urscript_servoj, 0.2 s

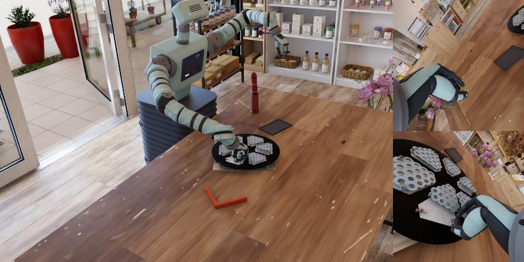R joints 71 61 -69 56 144 -71 -53, 612 -328 40, -1 -3 -100, 37 93 -3, 0, tips 14 33 91, 16 47 91, 6 37 54. L joints 58 105 -28 121 114 -76 55, 469 332 296, 0 1 -100, -98 18 0, 10, tips 13 -27 105, 18 -51 105, 3 -50 105. Torso joints 188. Base. Camera 1396 -1573 1007, -55 68 -48, 80 60 -7
servoj([1.2461, 1.0651, -1.2026, 0.9805, 2.5163, -1.2333, -0.9294]) # right
rq_move(255) # right
set_thumb([0.014, 0.033, 0.091]) # right
set_index([0.016, 0.047, 0.091]) # right
set_middle([0.006, 0.037, 0.054]) # right
servoj([1.0082, 1.8396, -0.4876, 2.1198, 1.9952, -1.3244, 0.9524]) # left
rq_move(222) # left
set_thumb([0.013, -0.027, 0.105]) # left
set_index([0.018, -0.051, 0.105]) # left
set_middle([0.003, -0.050, 0.105]) # left
set_torso([0.188])
set_base([0.000, 0.000, 0.0000])

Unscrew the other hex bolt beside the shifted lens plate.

servoj([1.2543, 1.0325, -1.1918, 0.9219, 2.5387, -1.3109, -0.9801]) # right
rq_move(254) # right
set_thumb([0.015, 0.037, 0.089]) # right
set_index([0.016, 0.043, 0.090]) # right
servoj([1.0094, 1.8376, -0.4875, 2.1190, 1.9955, -1.3269, 0.9534]) # left
rq_move(223) # left
set_thumb([0.013, -0.028, 0.105]) # left
set_base([0.000, 0.000, 0.0001])
